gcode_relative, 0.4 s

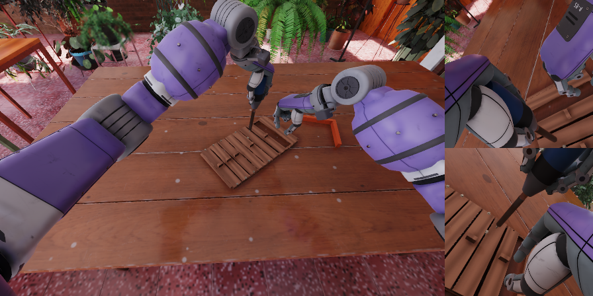R 608 -76 99, 2 2 -100, 64 77 3, 9, tips 15 30 124, 15 64 125, 7 44 74, -10 40 66. L 637 19 173, -3 4 -100, -83 56 4, 28, tips 16 -27 124, 20 -70 125, 4 -69 124, -12 -66 122. Base. Head 13 50. Camera 182 17 474, 63 14 -77, 22 -97 0

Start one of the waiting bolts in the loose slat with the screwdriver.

T1 G91 G1 X-61.9 Y-60.1 Z16.8 A-0.7 B0.5 C-2.4 S8.8
T2 G91 G1 X-24.0 Y-75.0 Z-2.3 A-0.1 B0.1 C-0.5 S12.7
